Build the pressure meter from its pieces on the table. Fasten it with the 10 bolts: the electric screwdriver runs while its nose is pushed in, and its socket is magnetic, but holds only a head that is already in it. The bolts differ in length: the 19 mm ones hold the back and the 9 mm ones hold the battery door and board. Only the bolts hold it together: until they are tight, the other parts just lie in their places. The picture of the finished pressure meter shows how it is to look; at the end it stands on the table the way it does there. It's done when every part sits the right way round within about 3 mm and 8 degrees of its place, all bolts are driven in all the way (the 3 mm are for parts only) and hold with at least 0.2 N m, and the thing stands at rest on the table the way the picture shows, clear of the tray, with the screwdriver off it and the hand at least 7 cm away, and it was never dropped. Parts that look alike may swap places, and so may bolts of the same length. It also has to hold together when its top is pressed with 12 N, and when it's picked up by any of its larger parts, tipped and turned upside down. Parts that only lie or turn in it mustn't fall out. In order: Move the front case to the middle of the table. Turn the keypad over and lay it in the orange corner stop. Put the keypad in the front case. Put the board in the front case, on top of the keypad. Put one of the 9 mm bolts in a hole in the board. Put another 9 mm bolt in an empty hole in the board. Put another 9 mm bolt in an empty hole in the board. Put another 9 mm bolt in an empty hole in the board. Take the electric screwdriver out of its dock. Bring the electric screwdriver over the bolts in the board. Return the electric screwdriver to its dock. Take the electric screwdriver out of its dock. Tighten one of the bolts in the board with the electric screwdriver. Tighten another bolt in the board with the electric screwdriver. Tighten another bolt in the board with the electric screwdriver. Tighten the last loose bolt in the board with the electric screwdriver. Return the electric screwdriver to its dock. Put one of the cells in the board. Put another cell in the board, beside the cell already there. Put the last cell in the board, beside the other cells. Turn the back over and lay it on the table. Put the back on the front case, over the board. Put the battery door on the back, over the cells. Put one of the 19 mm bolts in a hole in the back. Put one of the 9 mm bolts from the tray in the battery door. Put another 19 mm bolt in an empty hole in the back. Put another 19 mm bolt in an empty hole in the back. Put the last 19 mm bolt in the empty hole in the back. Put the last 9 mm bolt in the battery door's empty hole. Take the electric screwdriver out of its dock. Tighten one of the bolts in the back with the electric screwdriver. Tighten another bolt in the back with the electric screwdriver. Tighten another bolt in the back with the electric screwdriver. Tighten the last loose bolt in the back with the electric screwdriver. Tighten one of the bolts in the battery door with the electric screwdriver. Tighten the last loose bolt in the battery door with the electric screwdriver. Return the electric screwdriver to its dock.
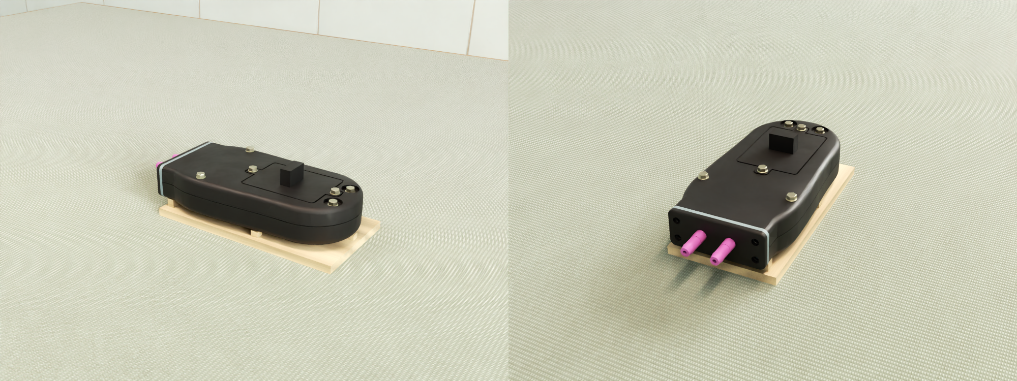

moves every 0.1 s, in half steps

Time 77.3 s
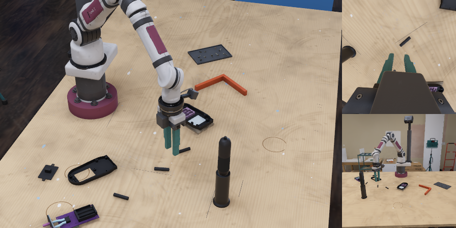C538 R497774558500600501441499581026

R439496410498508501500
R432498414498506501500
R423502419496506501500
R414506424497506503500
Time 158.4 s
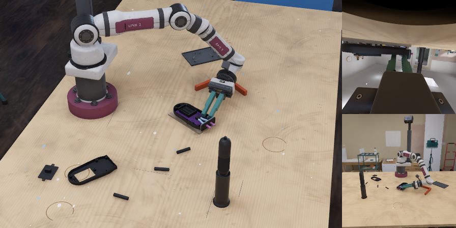C538 R526785615458528414590500456013

hold
hold
R501500502
R502498506
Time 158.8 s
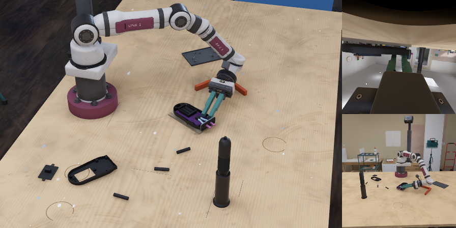C538 R526785615458528414590500456013

R505490509
R505480511
R504482507
R501490504
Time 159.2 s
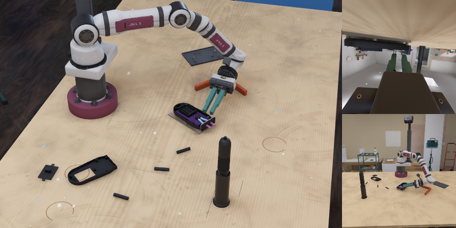C538 R527782617458528414590500456013

hold
hold
hold
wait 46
R500500500500500500497
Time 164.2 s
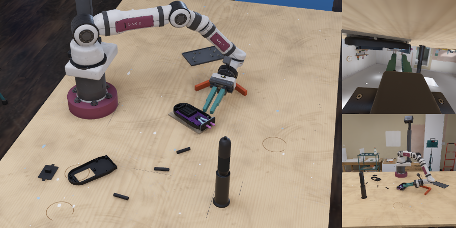C538 R527782617458528414590500456013

R502494512504500499507
R504484532508498500500
R504478560515492500500
R503480583523488499500
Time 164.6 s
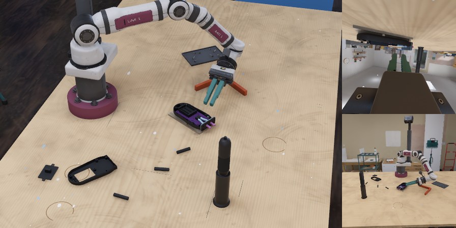C538 R528779626461534414591502460010

R500486601531486499500
R498490609537484497500
R497494612541482498500
R499500611545480497500
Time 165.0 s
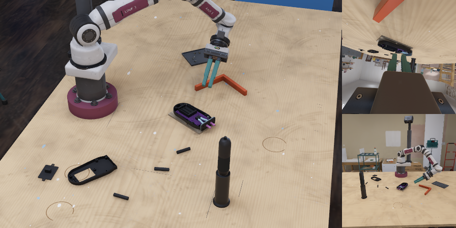C538 R528777649473557422596510474010

R501502613547480496500
R498502616549478497500
R497502618551478497500
R496502621551478497500
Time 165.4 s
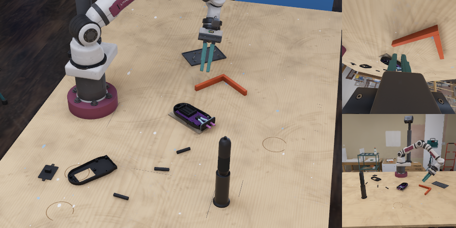C538 R527777672486581443599513493010

R496504623551476497500
R498508622551476497500
R497512620551478497500
R497514618549480497500
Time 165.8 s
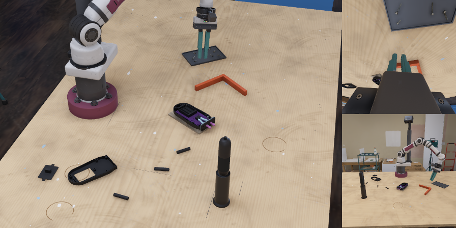C538 R526779697495596472599509514010

R495514619545480497500
R494516617539482496500
R493516607533486498500
R497516593529488497500
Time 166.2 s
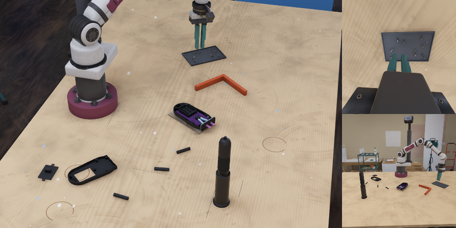C538 R525783720498600495596503527010

R499520565522492497500
R501526535515494500500
R502522514508496500500
R503512503
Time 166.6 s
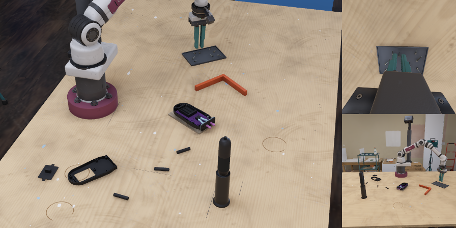C538 R525787727499600504595500531010

hold
hold
hold
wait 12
R501502496500500500490
